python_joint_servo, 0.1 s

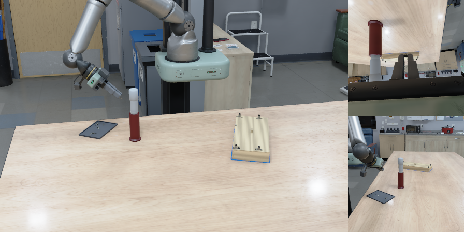R joints 69 51 9 95 29 75 29, 346 -325 147, 23 74 -63, -95 30 0, 6. Torso joints 564. Base. Camera 2040 -420 771, -90 17 -39, 19 98 0
arm.servo_j([1.202, 0.895, 0.150, 1.658, 0.502, 1.309, 0.499])
arm.gripper.move(0.006)
torso.move(0.564)
base.move(0.000, 0.000, 0.000)

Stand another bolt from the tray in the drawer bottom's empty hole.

arm.servo_j([1.111, 0.746, 0.150, 1.801, 0.515, 1.159, 0.558])
arm.gripper.move(0.000)
